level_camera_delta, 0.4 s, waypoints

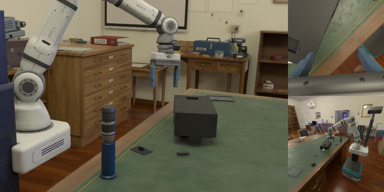R 88 280 1359, -1 99 -16, -89 -8 -45, 93. Base. Camera 461, 1 24 97, 100 -3 0

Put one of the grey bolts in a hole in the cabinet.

R520489510518516497500
